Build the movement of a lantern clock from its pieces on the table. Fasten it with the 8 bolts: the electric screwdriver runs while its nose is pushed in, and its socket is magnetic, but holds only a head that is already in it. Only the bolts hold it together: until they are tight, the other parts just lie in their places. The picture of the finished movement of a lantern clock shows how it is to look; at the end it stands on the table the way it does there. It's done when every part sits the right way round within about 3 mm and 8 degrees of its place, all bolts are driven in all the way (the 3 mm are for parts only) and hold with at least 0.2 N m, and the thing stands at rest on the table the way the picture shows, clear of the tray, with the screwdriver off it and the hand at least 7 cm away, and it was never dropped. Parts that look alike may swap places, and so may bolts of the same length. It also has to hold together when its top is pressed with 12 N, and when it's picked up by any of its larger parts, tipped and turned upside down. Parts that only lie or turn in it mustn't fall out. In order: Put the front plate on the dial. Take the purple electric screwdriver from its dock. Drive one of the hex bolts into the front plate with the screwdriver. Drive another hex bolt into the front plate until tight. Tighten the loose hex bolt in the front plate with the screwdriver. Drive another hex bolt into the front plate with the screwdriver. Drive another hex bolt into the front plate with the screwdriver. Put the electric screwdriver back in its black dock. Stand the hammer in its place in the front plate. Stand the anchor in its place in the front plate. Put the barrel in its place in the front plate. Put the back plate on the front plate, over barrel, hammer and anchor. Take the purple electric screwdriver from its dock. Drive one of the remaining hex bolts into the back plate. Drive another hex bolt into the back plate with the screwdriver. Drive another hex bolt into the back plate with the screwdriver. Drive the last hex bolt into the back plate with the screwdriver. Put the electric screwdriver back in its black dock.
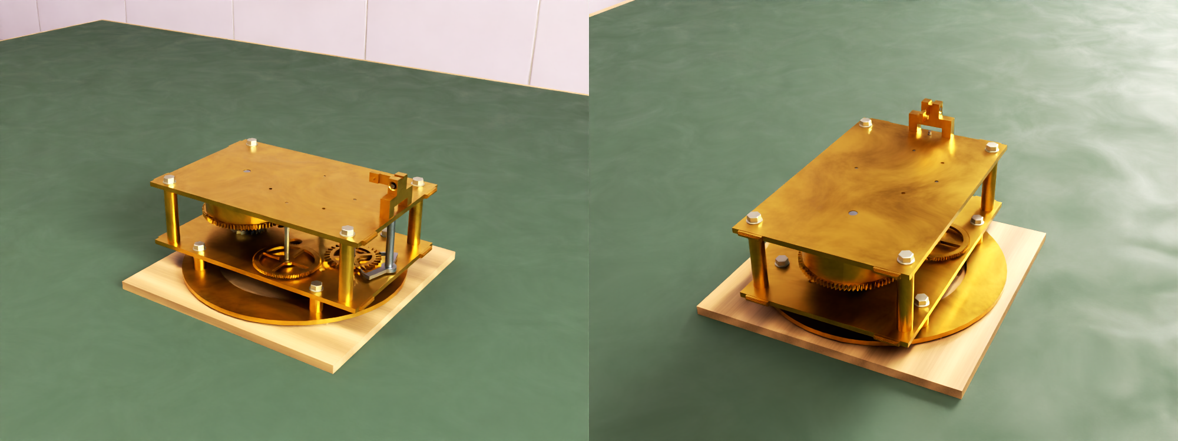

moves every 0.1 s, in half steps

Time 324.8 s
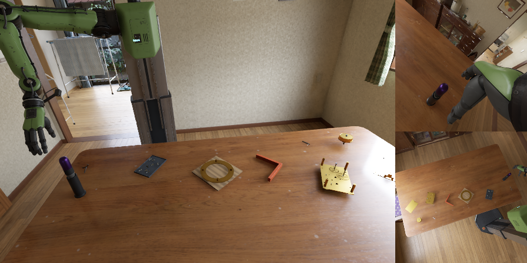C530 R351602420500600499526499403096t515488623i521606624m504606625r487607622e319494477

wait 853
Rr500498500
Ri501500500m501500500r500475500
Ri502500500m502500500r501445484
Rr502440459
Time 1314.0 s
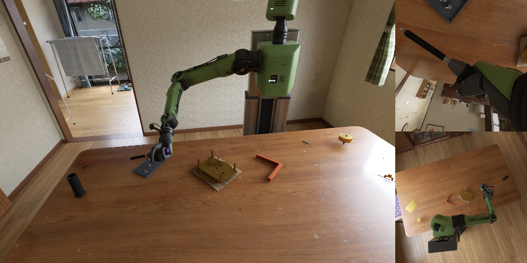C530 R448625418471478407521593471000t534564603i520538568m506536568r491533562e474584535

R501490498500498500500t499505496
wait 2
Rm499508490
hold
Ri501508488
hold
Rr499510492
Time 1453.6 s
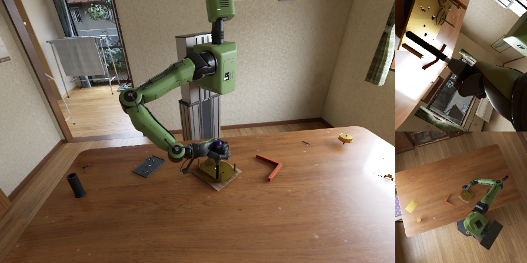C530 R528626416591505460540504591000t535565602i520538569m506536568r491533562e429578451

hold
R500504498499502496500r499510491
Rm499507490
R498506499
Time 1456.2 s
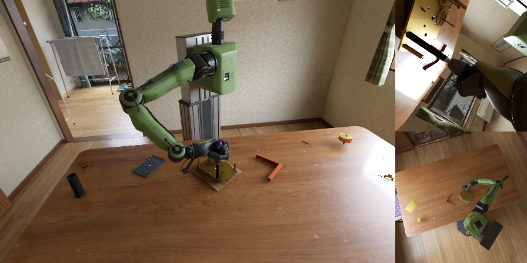C530 R529626416591506459540504591000t534565602i520537568m506536568r490533562e429578451

R496500501499500494500
R496496501499496494500
R497494503499494496500
R499492502499494496500
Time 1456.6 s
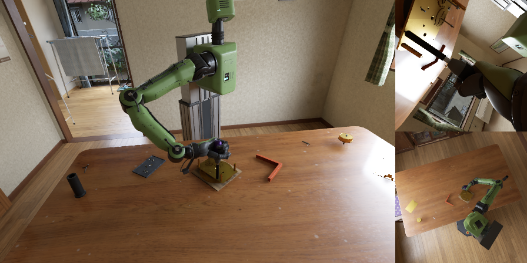C530 R528625416592505462538504592000t534565602i520537568m506536568r490533562e430577450

R499490502499496496500
R499488502499494496500
R500480506500490498500
R502468508500484500500
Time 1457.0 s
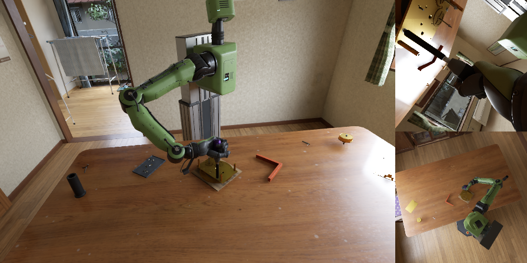C530 R528623417594503467533503594000t534565602i520538568m506536568r491533562e430576449

R504460509500480500500i501508487
R504452509500476500500m499507491
R502454508500478502500
R501466506500484502500
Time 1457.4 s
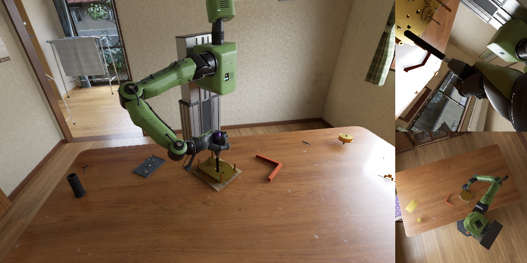C530 R529614419598503482518503598000t534565602i520538568m505536568r491533562e433568444

R501480506500490500500
hold
Rr500510492
R500500500m500507491
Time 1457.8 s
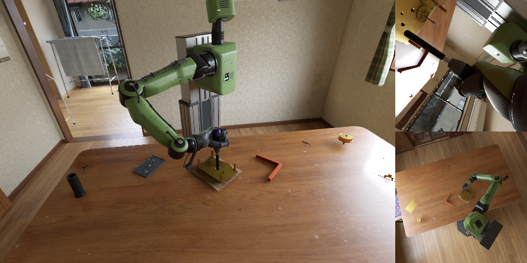C530 R529611420599503486513503599000t534565602i520538568m505536568r491533562e433566443

hold
hold
hold
hold
Rr499510492
Rm501507491
hold
hold
hold
hold
hold
Rm500507491
hold
Rt499505496
hold
hold
Rm499507491
Rt499505497
hold
Rt499505498
Rr498510492
hold
hold
Rr499510492
Rm500507491
hold
Rt498505496
Rm501507491
hold
Rr500510492
hold
hold
hold
hold
hold
hold
Rm500507491
hold
Rt499504497r499510492
hold
Rm499508491
hold
hold
hold
hold
Rt499504498
hold
Rm500507491
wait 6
Rm501507491
hold
hold
hold
Rm500507491
Ri501508487r498510492
hold
hold
hold
hold
Rr499510492
hold
hold
Rt498504497r500510492
Rm499507491
hold
Rt499504497
hold
hold
hold
Rm500507490
hold
hold
hold
Rt499504498
hold
Rm501507491
hold
hold
Rr499510492
hold
hold
hold
Rm500507491
hold
hold
hold
hold
Rm499507491
hold
hold
hold
hold
hold
Rm500507491
hold
hold
hold
hold
hold
Rm501507491
hold
Rr498510491
hold
hold
Rm500507491r499510492
hold
Rt499505497
hold
hold
hold
hold
hold
Rr500510492
hold
hold
Rm499507491
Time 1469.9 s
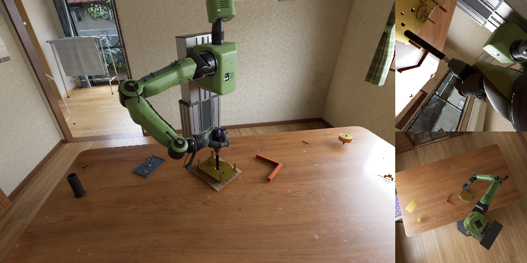C530 R529611420599503486514503599000t535566601i520537568m505536568r491533562e433567443

hold
hold
Rt499504496
hold
Rm500507491
hold
hold
Rt499504498
hold
Rt499503499r499510492
hold
hold
Rm501507491
hold
Rt498504498
hold
hold
hold
Rm500507491
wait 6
Rm499507491
Rr498511492
hold
hold
hold
Rt499505497
Rm500507491r499510492
hold
Ri502508487
Rr500511492
Rm501507491
hold
hold
hold
hold
Ri501508487
Rr499510492
Rm500507491
hold
hold
hold
hold
Rm499507491
hold
hold
hold
hold
hold
Rm500507491
hold
hold
Rr498510492
hold
hold
hold
Rt499504497
Rm501507491r499510492
hold
hold
Rr500510492
hold
Rm500507491
hold
hold
Ri501508487
Rr499510491
R500500498
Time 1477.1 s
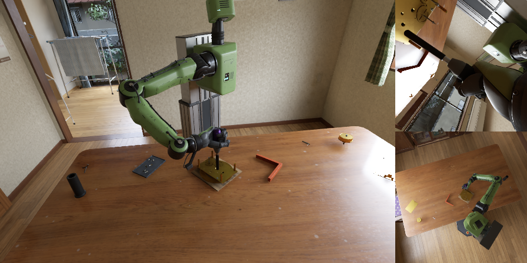C530 R529611420599503486514503599000t535565601i520538568m506536568r491533562e433567443

R494500493500502502500
R488502485502504501500
R481506474505506503500m499507491
R474512461505508505500
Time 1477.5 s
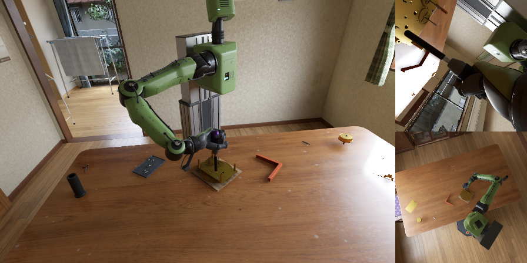C530 R527612416599504484516502599000t535565601i520538568m506536568r491533562e433567444

R464514449503512503500
R455516439501518504500
R450518432500522502500r499510492
R447518431500524500500t499504498m500507491
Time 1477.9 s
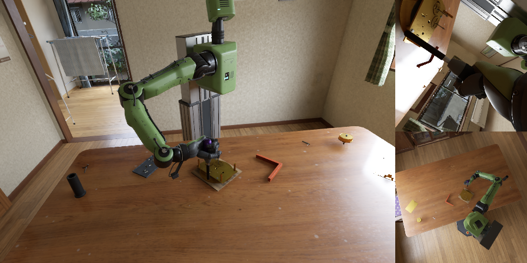C530 R517615404596506473527501596000t535565601i520538568m505536568r491533562e432570445

R447520429498526500500
R447520429498528500500
R445522431498530500500
R447522437498530500500
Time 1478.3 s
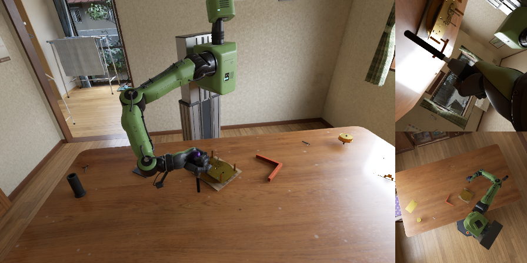C530 R505620389589505455545501589000t535565602i520538568m505536568r491533562e432577448

R452518442496528501500
R458514451498524500500
R465510459498520500500
R474508470498516500500m501507491
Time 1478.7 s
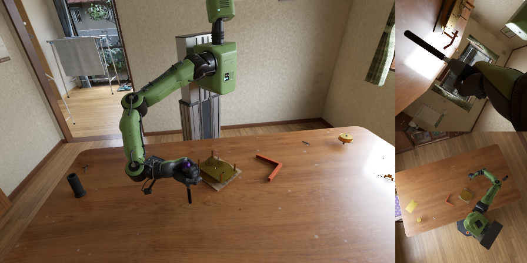C530 R495623378580504440560503580000t535565602i520538568m505536568r491533562e432582450

R482504480498512500500
R491502488
hold
R500500498
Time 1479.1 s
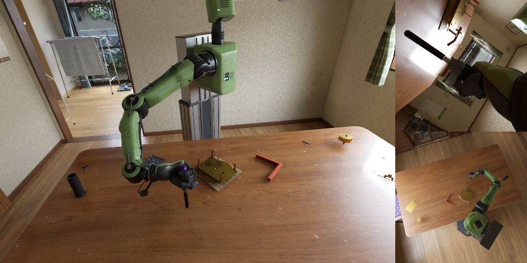C530 R492624375577503436564504577000t535565602i520538568m506536568r491533562e432583450

Rm500507491
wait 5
B498500500
B492500501
R502498501m499507491 B482500502
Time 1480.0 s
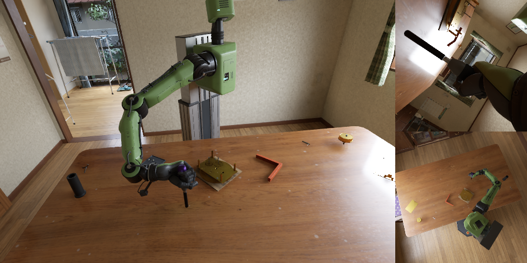C530 R492624376577503436564504577000t535565602i520538568m506536568r491533562e431583451

R503496503 B472500503
R501494506 B462500503
R503496503 B454500504
R503496503m500507491 B446500505
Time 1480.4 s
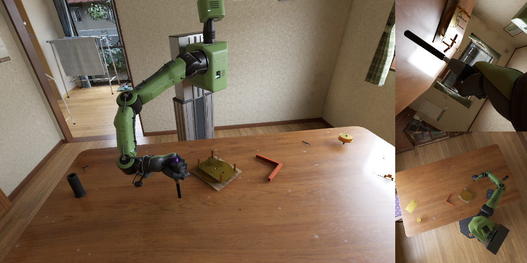C530 R483624389577503437563503577000t535565602i520538568m505536568r491533562e423583461

R505498503 B440500507
R503496503 B435499507
R502496501r499511493 B431499507
B429499506
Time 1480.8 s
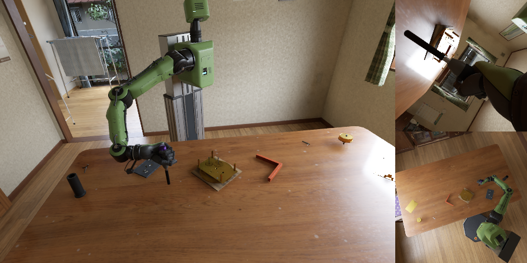C530 R469623409579503438561503579000t535565602i520538568m505536568r491533562e407583480

R498498500 B429500505
Rt498505497 B430500506
R500500500r499510492 B432500507
R504500501m501507491 B437499508
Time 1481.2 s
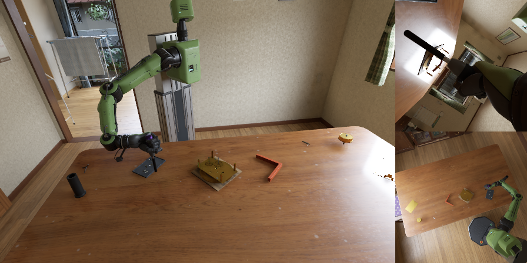C530 R452623431580503440560504580000t535565602i520538568m505536568r491534562e389583500

B443499506
R501500498 B449500504
R493502498 B457500502
R493500498 B466500503
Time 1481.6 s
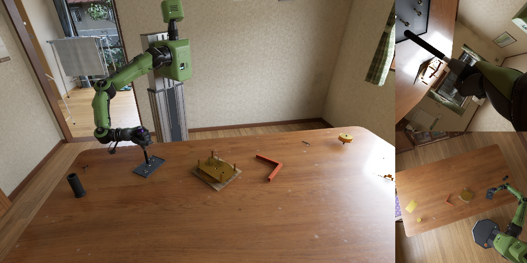C530 R439623445581502441559504581000t535565602i520538568m506536568r491533562e375583515

B476500502
R503500495m500507491 B486500501
R499502496
hold
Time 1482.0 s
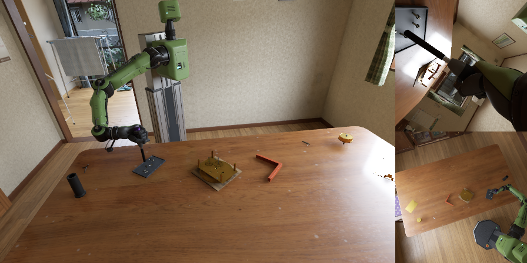C530 R436623448581503441559504581000t535565602i520538568m506536568r491533562e371583520

R500502498
hold
R499498502r499510491
hold
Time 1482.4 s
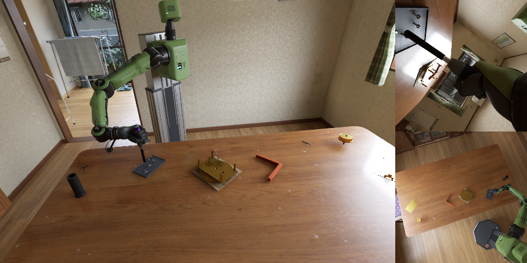C530 R436624448581503441559504581000t535565602i520538568m506536568r491533562e371583520

hold
Rm499507491
hold
Rt499504496
hold
hold
Rm500507491
Rt499504498
hold
hold
Rt499504498
Rm501507491
hold
Rt499504498r499510492
hold
hold
Ri501508486
hold
Rm500507491
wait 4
Ri501508487
hold
Rm499507491
hold
hold
hold
Rt498504497
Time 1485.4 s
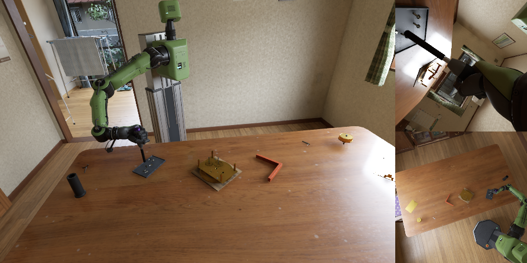C530 R436624448581503441559504581000t535565602i520537568m505536568r491533562e371583520

Rm500507491
hold
hold
hold
Rr500511493
Rm501507491
hold
hold
Rr499510492
hold
hold
hold
Ri502508487
Rt499504498
Rm500507490
hold
Ri501508487
Rm499507491
hold
Rt499504497r498510492
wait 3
Rm500507491
hold
hold
Rr500510491
hold
